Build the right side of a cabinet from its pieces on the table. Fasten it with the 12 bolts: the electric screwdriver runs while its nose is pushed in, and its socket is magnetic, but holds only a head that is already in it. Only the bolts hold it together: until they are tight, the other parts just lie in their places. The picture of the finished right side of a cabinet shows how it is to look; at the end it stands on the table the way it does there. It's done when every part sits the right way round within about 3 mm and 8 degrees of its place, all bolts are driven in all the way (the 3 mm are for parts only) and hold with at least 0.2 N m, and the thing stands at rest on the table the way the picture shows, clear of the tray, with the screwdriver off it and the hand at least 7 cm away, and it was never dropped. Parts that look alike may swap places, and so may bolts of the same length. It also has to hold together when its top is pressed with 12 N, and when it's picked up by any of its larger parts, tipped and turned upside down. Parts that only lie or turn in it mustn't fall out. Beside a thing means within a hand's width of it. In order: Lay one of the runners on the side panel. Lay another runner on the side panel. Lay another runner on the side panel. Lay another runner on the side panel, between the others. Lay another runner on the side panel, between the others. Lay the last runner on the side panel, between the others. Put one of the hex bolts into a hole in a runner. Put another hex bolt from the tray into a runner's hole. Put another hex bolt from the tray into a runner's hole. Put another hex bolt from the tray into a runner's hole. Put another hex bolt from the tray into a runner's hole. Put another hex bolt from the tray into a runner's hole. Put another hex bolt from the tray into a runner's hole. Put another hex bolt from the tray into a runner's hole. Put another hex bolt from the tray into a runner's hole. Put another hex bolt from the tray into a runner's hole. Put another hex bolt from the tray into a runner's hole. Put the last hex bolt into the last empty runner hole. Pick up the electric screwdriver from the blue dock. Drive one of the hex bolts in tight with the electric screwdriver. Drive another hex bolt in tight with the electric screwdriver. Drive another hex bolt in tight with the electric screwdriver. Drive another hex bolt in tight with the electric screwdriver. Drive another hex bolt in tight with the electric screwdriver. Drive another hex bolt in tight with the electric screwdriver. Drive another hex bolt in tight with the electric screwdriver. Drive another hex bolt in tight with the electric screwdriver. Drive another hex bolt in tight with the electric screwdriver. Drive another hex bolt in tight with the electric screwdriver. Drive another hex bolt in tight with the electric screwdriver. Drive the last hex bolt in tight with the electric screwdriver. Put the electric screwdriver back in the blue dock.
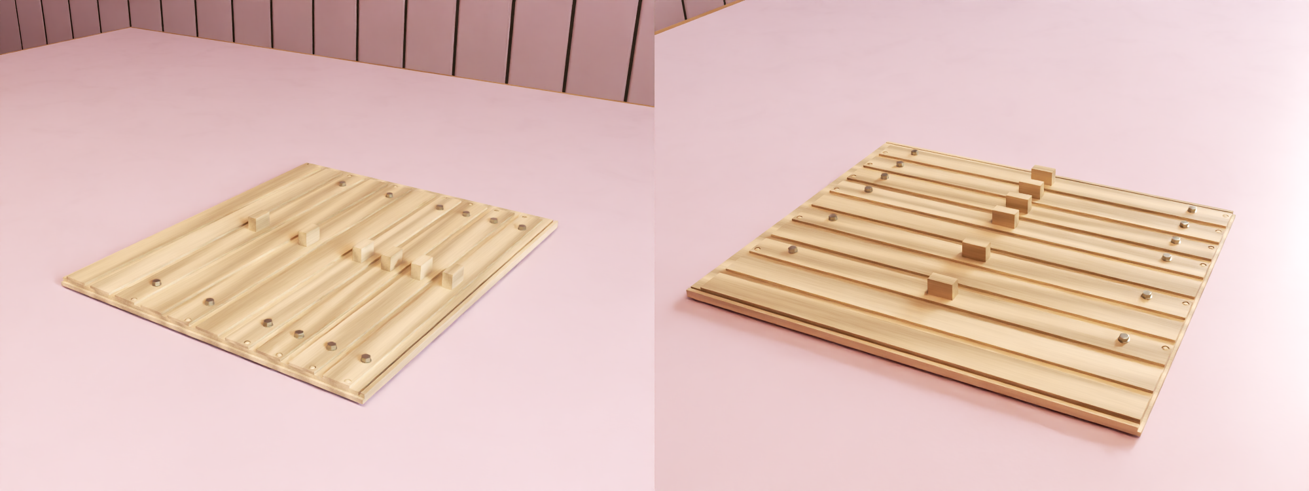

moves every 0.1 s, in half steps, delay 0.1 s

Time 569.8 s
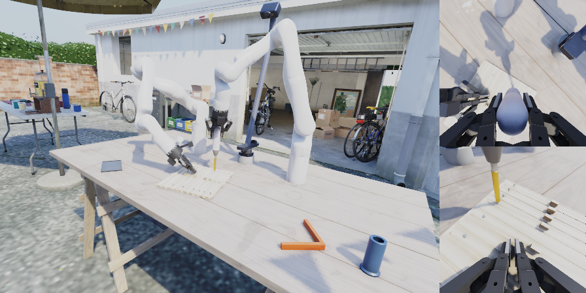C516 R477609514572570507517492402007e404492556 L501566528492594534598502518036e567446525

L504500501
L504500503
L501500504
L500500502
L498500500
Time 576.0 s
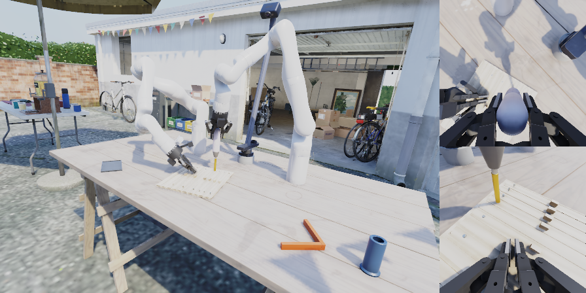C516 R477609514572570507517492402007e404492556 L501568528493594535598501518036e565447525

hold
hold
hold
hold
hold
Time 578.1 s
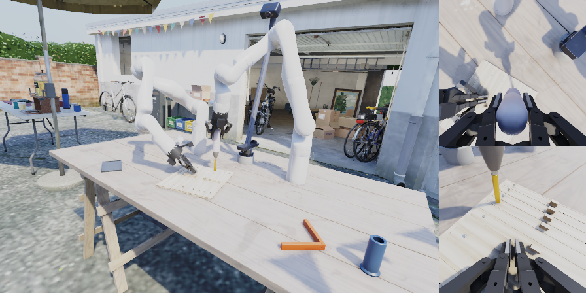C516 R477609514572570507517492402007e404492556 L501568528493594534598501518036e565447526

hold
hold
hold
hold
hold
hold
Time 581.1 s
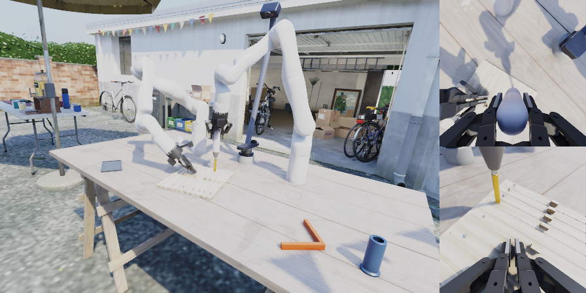C516 R477609514572570507517492402007e404492556 L501568528492594534598501518036e565447525

L505476497
L518474491
L527484487
L527500489
L516504491
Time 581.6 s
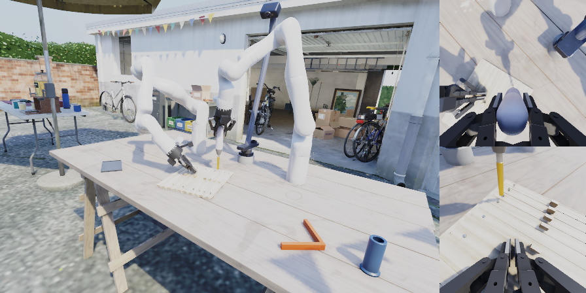C516 R477609514572570507517492402006e404492556 L506564527492594534598502518036e571445524

L507506495
L502504498
L502504498
L504500499
L504500499
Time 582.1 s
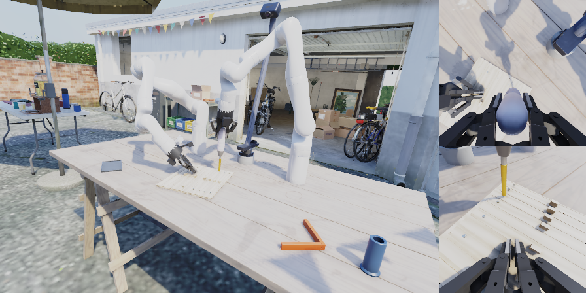C516 R477609514572570507517492402007e404492556 L507566526492594534598502518036e571445523

L504500501
L501500504
L499500504
L495500503
L496500501
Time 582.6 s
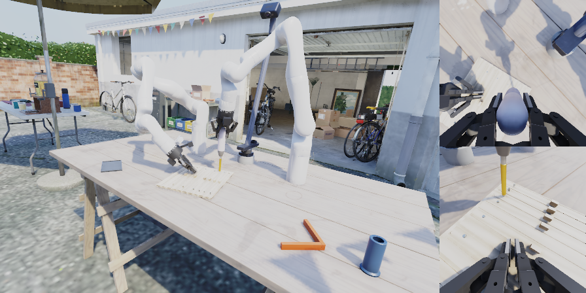C516 R477609514572570507517492402007e404492556 L508566526492594534598502518036e572444523

L496500497
hold
L501500496
L504500499
L504500501
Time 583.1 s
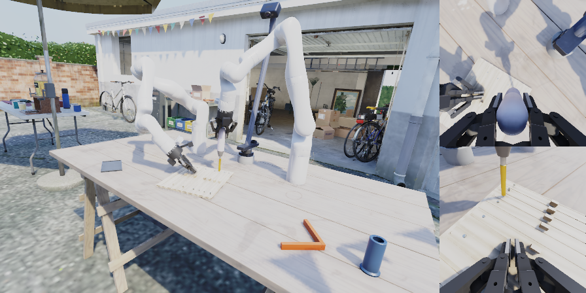C516 R477609514572570507517492402007e404492556 L507566526492594535598502518036e571445523

L500500502
hold
L500502500
hold
hold
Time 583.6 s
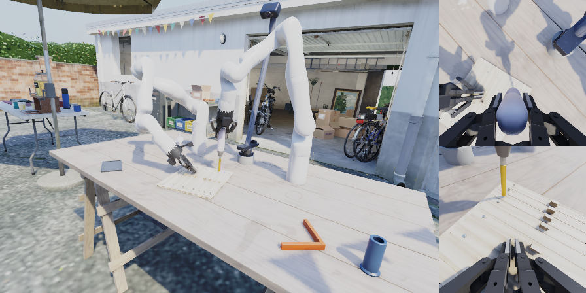C516 R477609514572570507517492402007e404492556 L507566526492594534598502518036e571445523

hold
hold
hold
hold
hold
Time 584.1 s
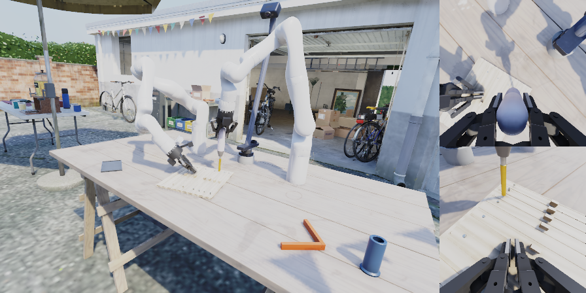C516 R477609514572570507517492402007e404492556 L507566526492594534598502518036e572445523

hold
hold
hold
hold
L500502500
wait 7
L500504500
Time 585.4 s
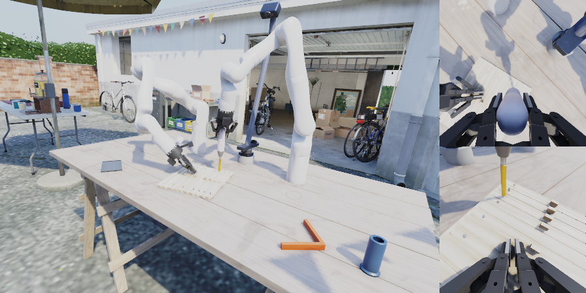C516 R477609514572570507517492402007e404492556 L507566526492594534598502518036e572445523

L500506500
L500508500
hold
L500506500
hold
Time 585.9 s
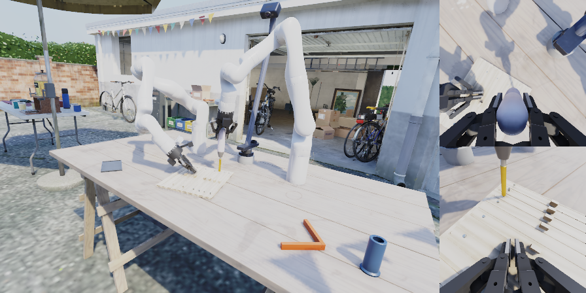C516 R477609514572570507517492402007e404492556 L507567526492594534598501518036e571445523

hold
L500504500
hold
hold
hold
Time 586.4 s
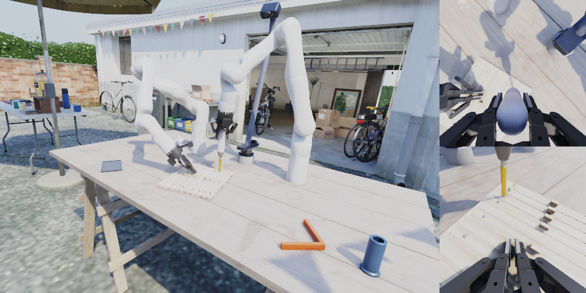C516 R477609514572570507517492402007e404492556 L508567526492594534598502518036e571445523

hold
hold
L500500500
hold
L500498500
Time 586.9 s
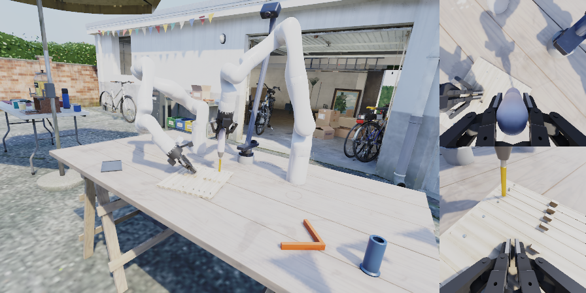C516 R477609514572570507517492402007e404492556 L508567526492594534598502518036e571445523

L500498500
L500496500
hold
hold
hold
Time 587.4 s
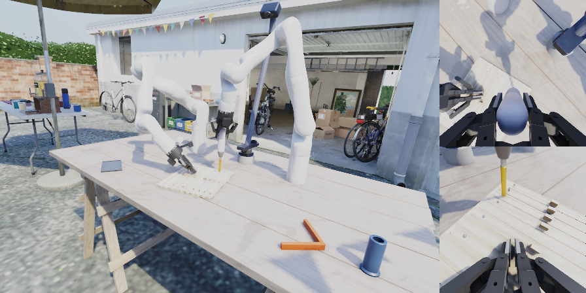C516 R477609514572570507517492402007e404492556 L508567526492594534598502518036e571445523

hold
hold
hold
hold
hold
hold
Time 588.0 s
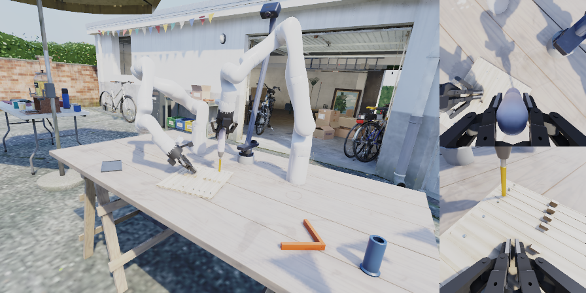C516 R477609514572570507517492402007e404492556 L508567526492594534598502518036e571445523

hold
hold
hold
L500502500
L500506498
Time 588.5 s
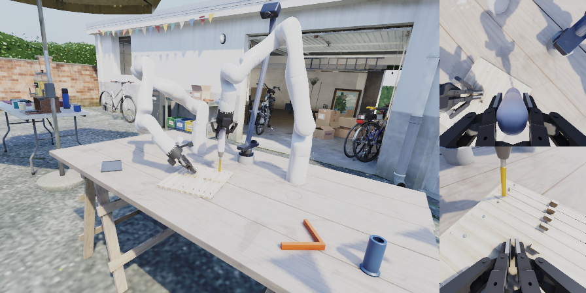C516 R477609514572570507517492402007e404492556 L508567526492594534598502518036e571445523

L500508498
L500510498
L500510500
L500510500
hold
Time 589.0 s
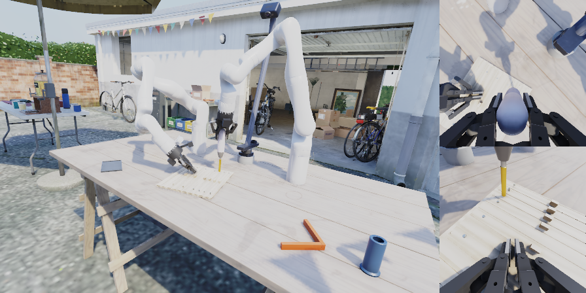C516 R477609514572570507517492402007e404492556 L507567526492594534598501518036e570445523

L502510500
hold
hold
hold
hold
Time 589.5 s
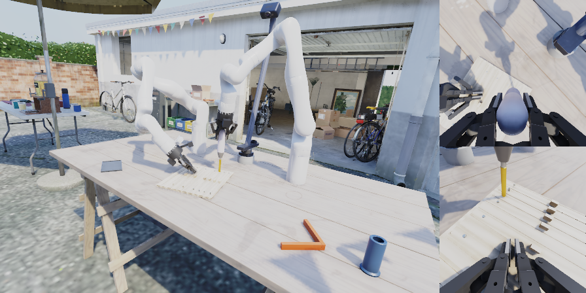C516 R477609514572570507517492402007e404492556 L507568526492594534598501518036e570445523

L500510500
hold
L502510500
hold
hold
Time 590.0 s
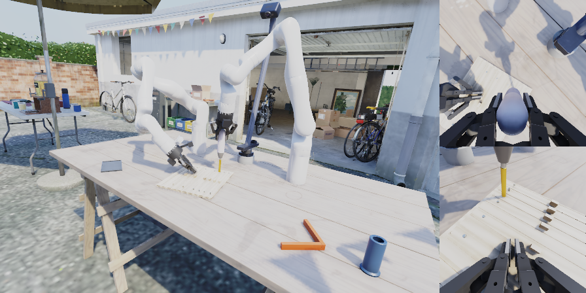C516 R477609514572570507517492402007e404492556 L507568526492594534598501518036e570445523

hold
hold
L500510500
hold
hold
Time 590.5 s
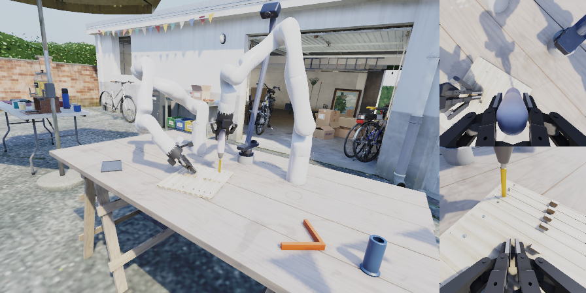C516 R477609514572570507517492402007e404492556 L507568526492594534598501518036e570445523

hold
L502510500
hold
hold
hold
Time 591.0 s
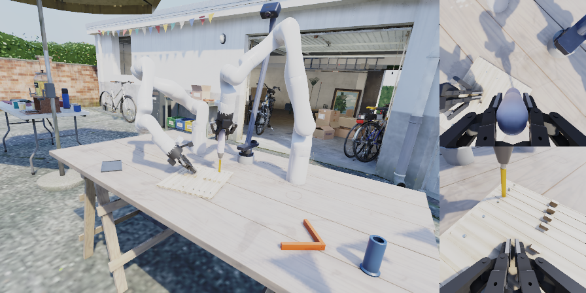C516 R477609514572570507517492402007e404492556 L507568526492594534598501518036e570445523

L502512500
hold
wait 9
L502506500
L502500500
L500490500
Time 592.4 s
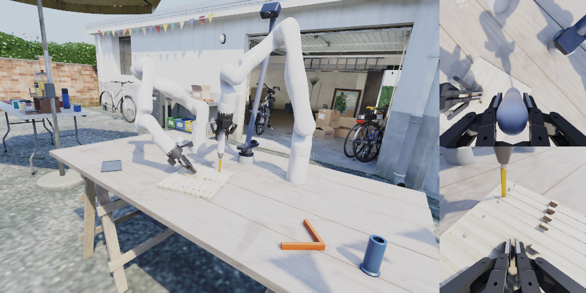C516 R477609514572570507517492402007e404492556 L507568526492594534598501518036e570445523

L500482498
L507478495
L514476492
L524490490
L531498490
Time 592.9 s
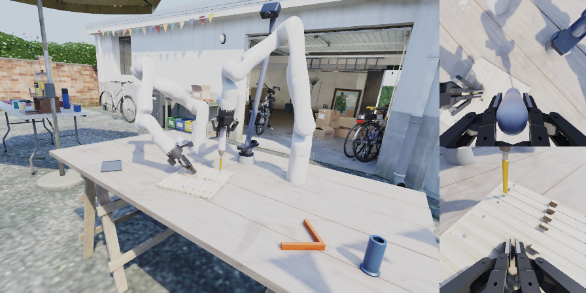C516 R477609514572570507517492402007e404492556 L509564525492594534598502518036e574444522

L524502490
L513504494
L504506499
L500506500
L500504502
